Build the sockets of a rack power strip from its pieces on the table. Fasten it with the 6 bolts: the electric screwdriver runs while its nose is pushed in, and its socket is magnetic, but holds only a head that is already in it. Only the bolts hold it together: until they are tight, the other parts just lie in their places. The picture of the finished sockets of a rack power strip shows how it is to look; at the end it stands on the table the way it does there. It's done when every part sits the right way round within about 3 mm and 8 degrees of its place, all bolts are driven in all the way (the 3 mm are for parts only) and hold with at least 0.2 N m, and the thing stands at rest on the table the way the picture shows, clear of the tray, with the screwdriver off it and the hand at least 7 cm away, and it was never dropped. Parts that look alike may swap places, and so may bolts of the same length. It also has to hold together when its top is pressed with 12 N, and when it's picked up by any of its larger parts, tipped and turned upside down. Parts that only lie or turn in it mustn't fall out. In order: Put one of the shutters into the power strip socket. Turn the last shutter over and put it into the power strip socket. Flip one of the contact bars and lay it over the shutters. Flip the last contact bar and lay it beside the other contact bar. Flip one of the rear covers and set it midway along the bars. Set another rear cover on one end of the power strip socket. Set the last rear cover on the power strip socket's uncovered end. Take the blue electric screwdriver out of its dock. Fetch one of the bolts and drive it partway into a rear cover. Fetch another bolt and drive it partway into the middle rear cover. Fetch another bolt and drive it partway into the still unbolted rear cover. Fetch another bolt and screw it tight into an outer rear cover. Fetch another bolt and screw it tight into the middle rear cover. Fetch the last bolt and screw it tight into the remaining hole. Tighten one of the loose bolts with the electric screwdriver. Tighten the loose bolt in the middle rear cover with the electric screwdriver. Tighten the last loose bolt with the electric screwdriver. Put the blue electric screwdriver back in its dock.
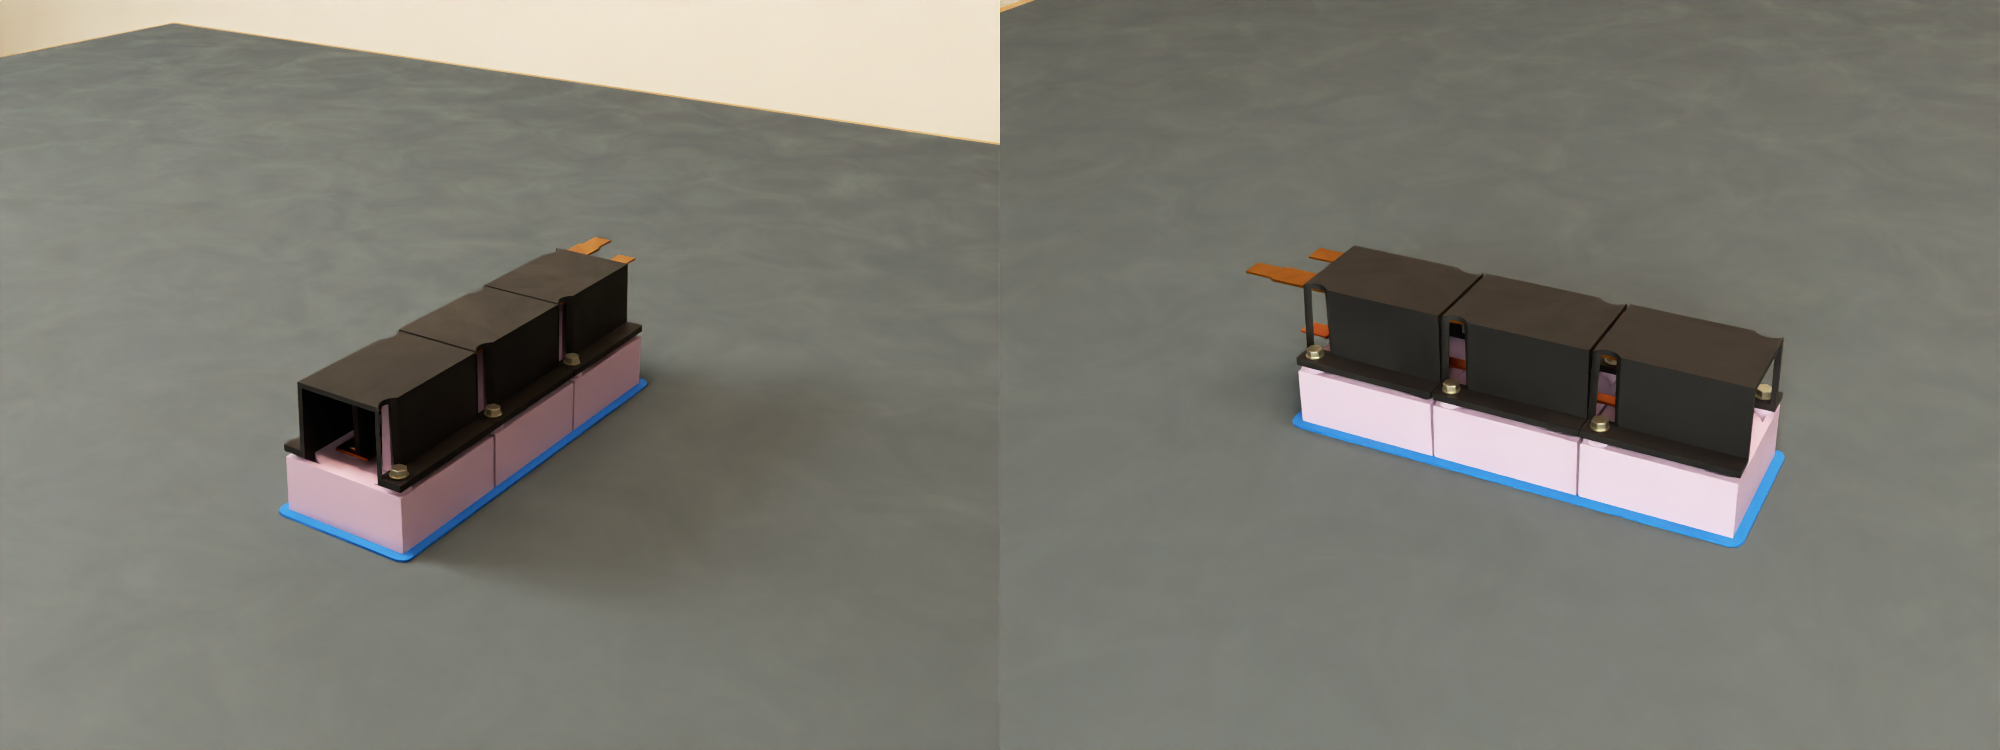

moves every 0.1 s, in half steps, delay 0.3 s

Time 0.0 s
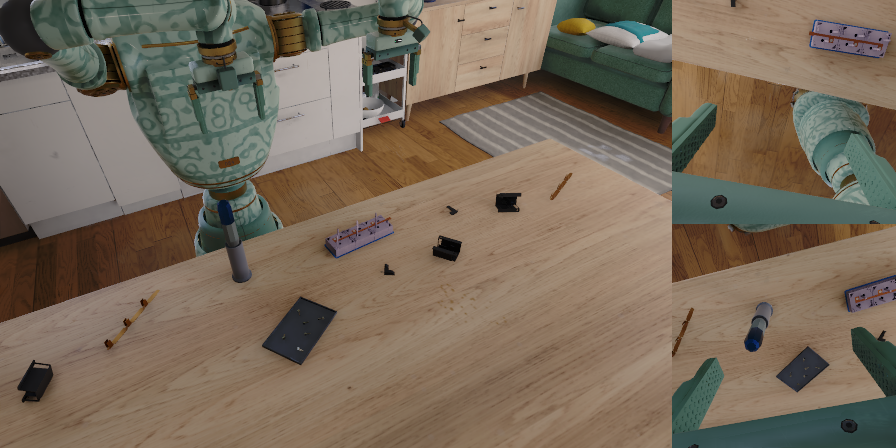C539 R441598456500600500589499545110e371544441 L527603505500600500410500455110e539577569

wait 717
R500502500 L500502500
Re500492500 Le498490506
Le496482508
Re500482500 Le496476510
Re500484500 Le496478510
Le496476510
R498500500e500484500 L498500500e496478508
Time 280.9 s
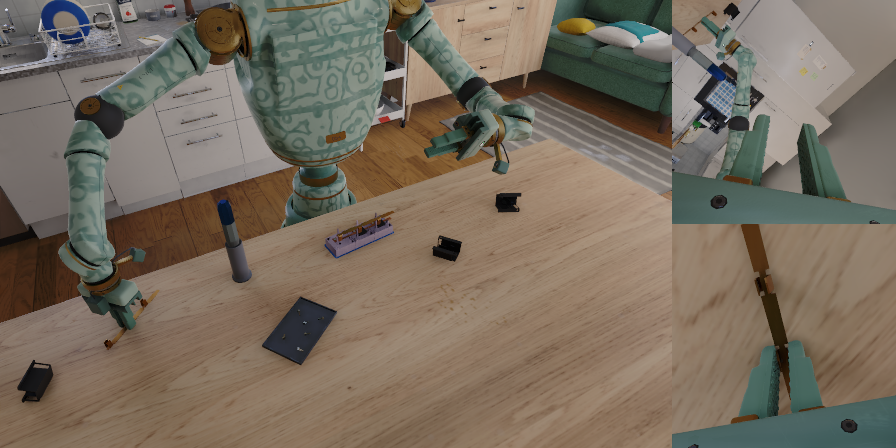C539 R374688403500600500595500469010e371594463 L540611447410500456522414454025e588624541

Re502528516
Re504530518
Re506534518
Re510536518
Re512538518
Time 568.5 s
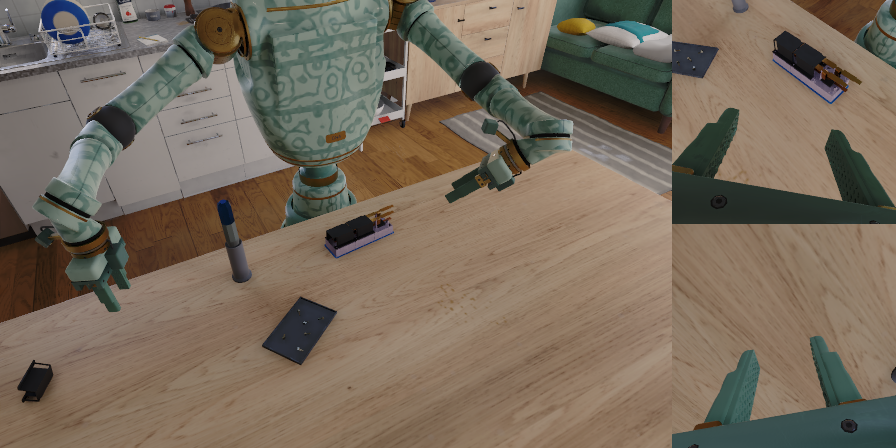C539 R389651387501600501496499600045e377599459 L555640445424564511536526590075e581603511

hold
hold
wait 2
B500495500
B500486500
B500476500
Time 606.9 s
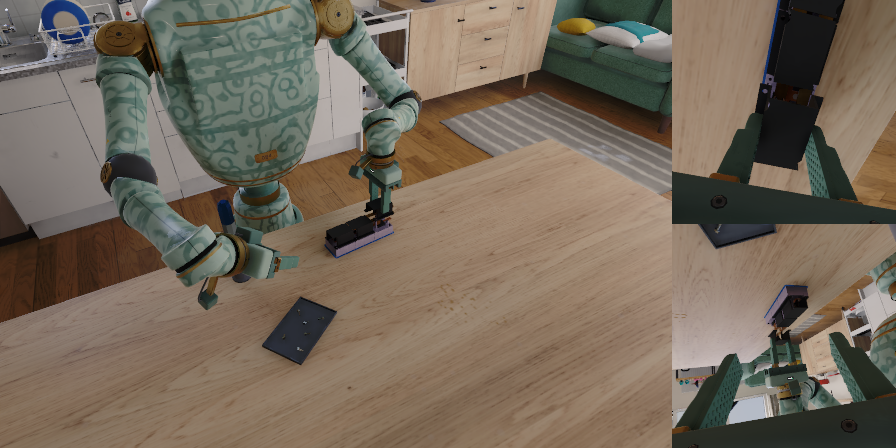C539 R465639401537564568412500548075e398606421 L520669475500600499448501586037e541630543

hold
hold
L500498502
hold
hold
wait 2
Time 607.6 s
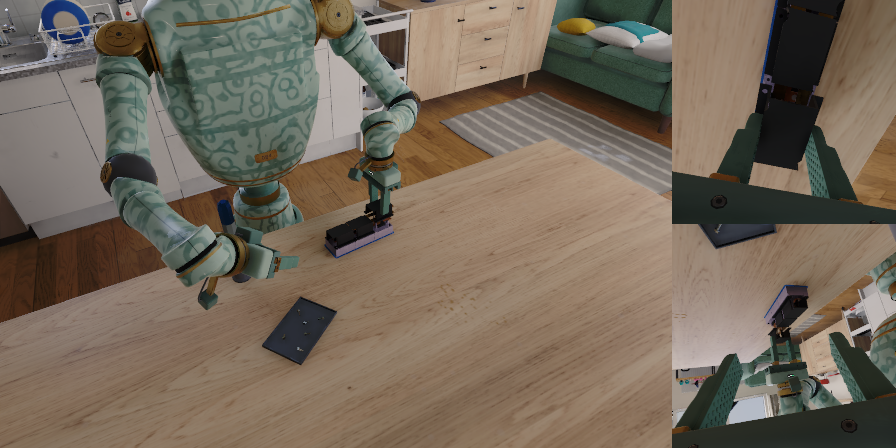C539 R465639401537564568412500548075e398606421 L520670475501600500448501586037e540631543

hold
hold
hold
hold
hold
hold
hold
hold
hold
hold
hold
hold
hold
hold
hold
hold
hold
hold
hold
hold
hold
hold
hold
L498500500
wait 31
L500506502e490510504
L500518502
L500522502
L500518500
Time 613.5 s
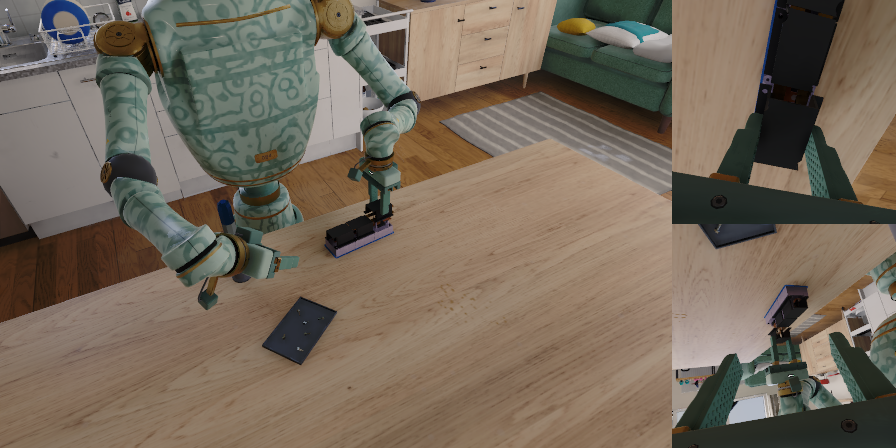C539 R465639401537564568412500548075e398606421 L520670475501600500448501586036e540631543

L498512500
L498508500
L498504500
L498502500
L498502500
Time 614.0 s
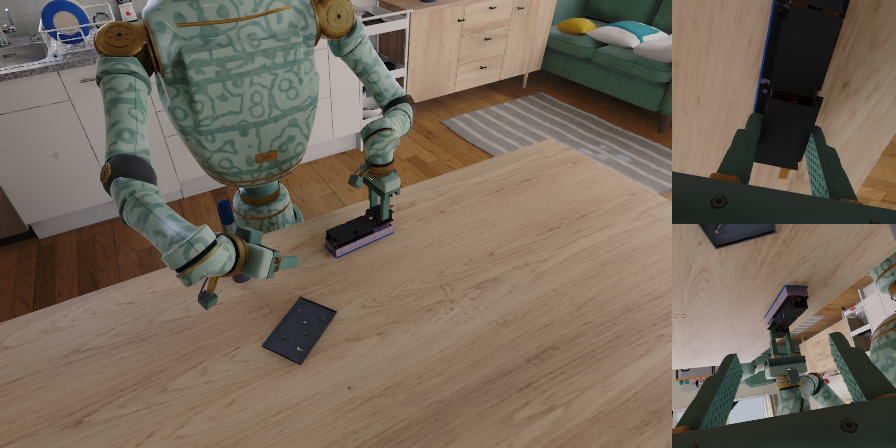C539 R465639401537564568412500548075e398606421 L520675475501600500448500586036e537634544

L500502500
hold
hold
hold
hold
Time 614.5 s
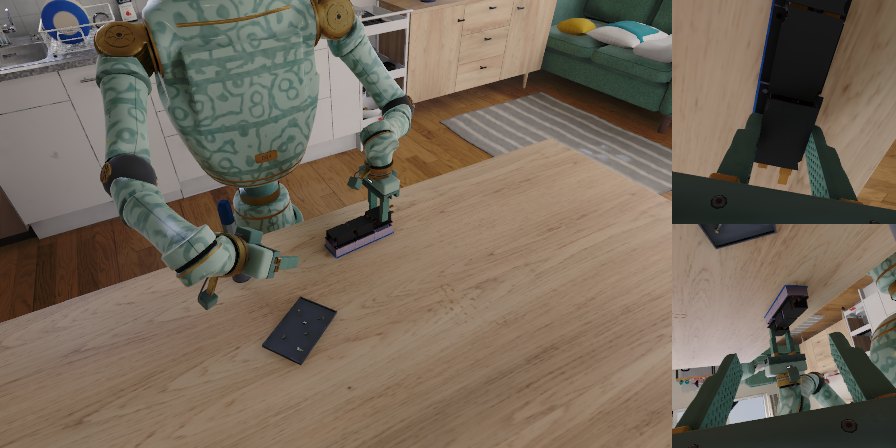C539 R465639401537564568412500548075e398606421 L520676475501600500448500586036e536634544

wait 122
L498500500
L498502500
L500504500
L500504500
hold
hold
hold
hold
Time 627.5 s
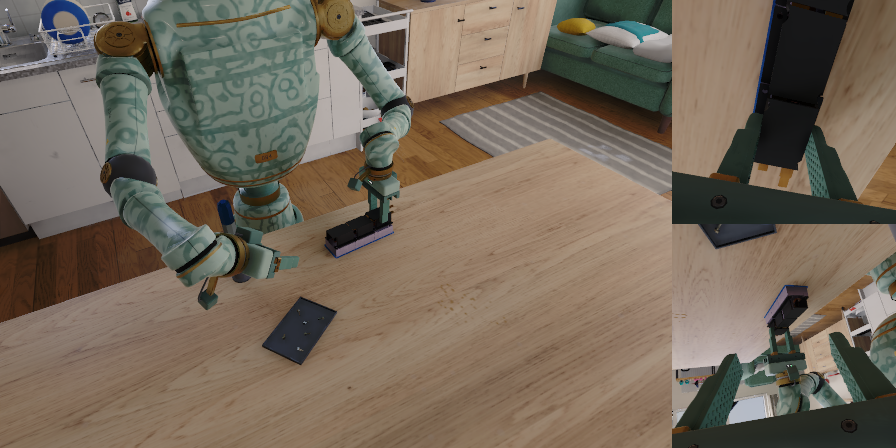C539 R465639401537564568412500548075e398606421 L520677475501600500448500585036e536634544

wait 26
L500502500
L500506500
hold
hold
hold
hold
hold
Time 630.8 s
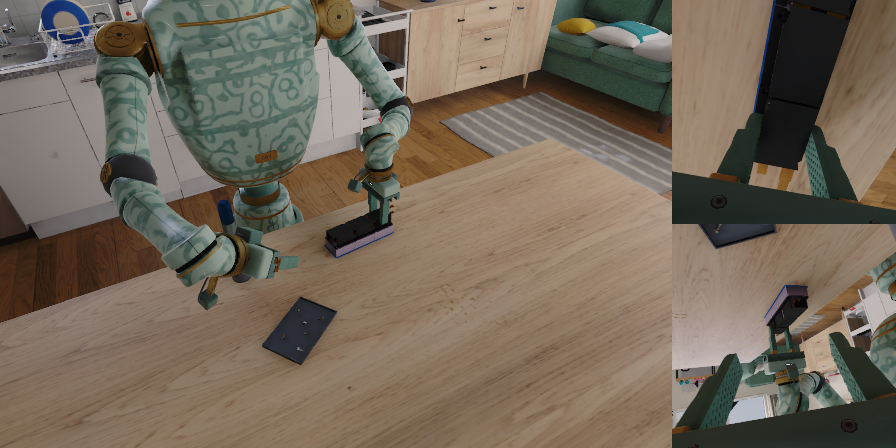C539 R465639401537564568412500548075e398606421 L520678475501600500448500586036e535635544

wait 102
L498500502500500500515
L498500502500500500508
hold
L500498500
hold
hold
hold
hold
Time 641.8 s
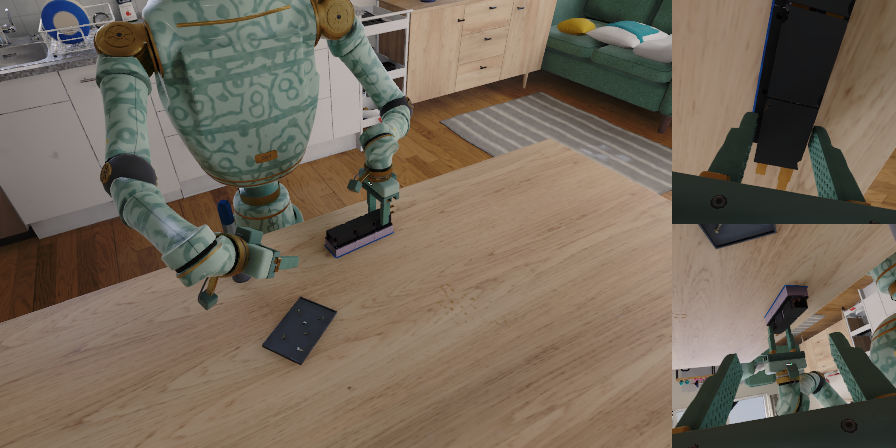C539 R465639401537564568412500548075e398606421 L520678475501600500448500585044e535635545

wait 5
L500494502
L500486502
L500468500
L498450500e524482485
L500448500
L500458500
L500474500
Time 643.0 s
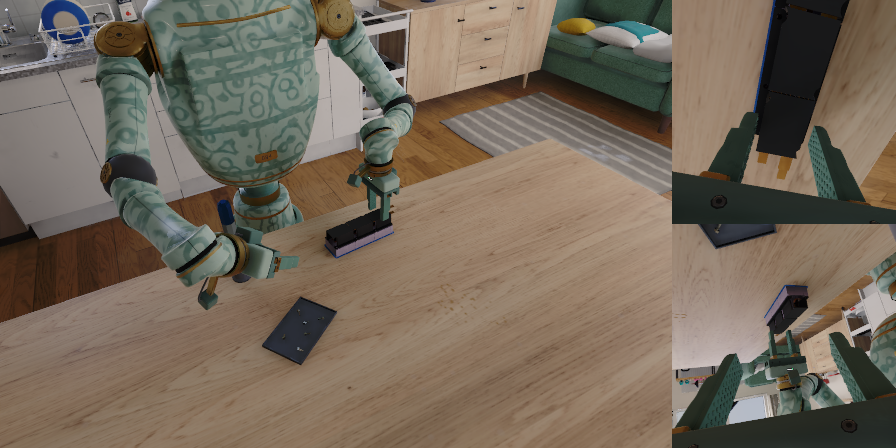C539 R465639401537564568412500548075e398606421 L520674475501600500448501586044e537633544

hold
hold
hold
hold
hold
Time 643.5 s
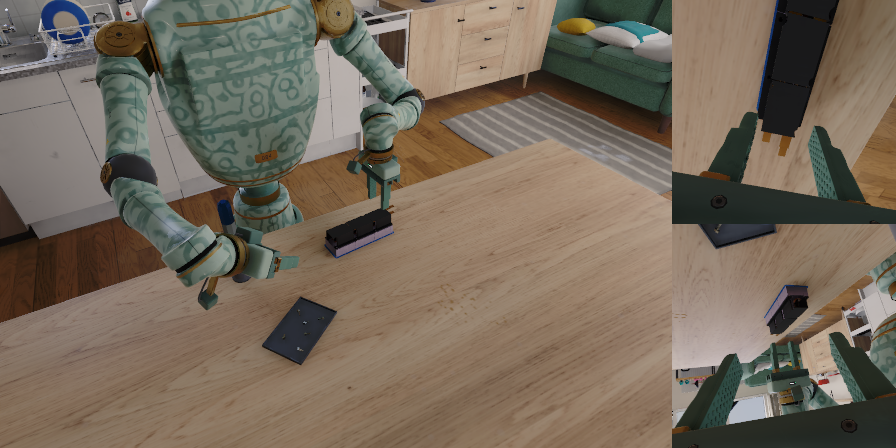C539 R465639401537564568412500548075e398606421 L520666475501600500448500586044e543629541

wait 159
L490492494500506500500
L472482483500512500500e513486464
L451470471500520500500
L437460461500528500500e518466416
L429452456500532502500e516452402
L429450454500532502500
L427452454500534502500e492452398
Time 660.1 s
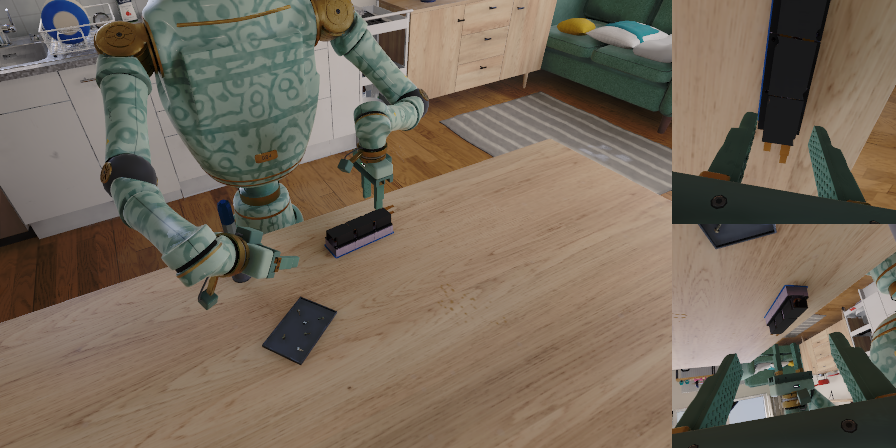C539 R465639401537564568412500548075e398606421 L514662472501600500456501590044e544626533

L425452452500534502500
L425452452500532502500
L425452454500532502500e464454411
L425452454500534500500
L425452454498534502500
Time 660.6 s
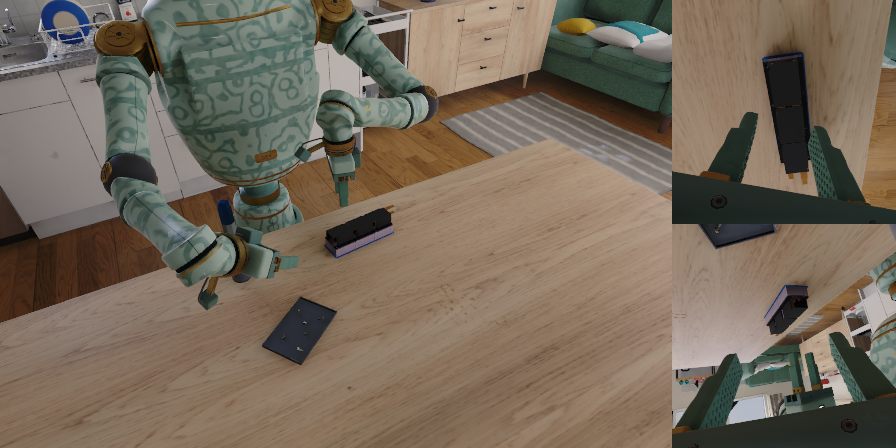C539 R465639401537564568412500548075e398606421 L495650458501600500485500599044e544614506

L427454456498532502500
L427456458500532502500e443458439
L427456458500532502500
L425452456498532502500
L435458461498528502500
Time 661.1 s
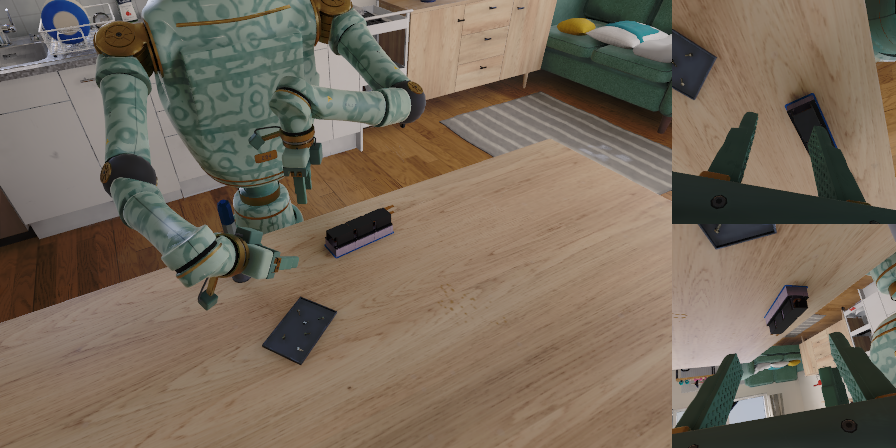C539 R465639401537564568412500548075e398606421 L474637445500600500516500599044e531602484

L453468473498520500500
L476482485498512500500
L492494494
L498498500
hold
